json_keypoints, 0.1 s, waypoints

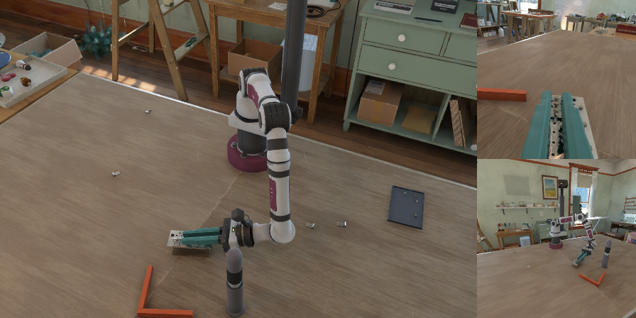R 441 22 834, 38 -91 -19, -92 -38 -1, 11. Camera 989 457 1718, -66 -34 -67, -45 89 -1
{"arm": {"points": [395.5, 130.9, 856.9, 455.0, 28.1, 833.9, 426.3, 16.2, 833.7]}}

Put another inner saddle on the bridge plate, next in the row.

{"arm": {"points": [382.1, 157.5, 898.7, 456.8, 63.1, 869.6, 400.5, 40.3, 862.9]}}
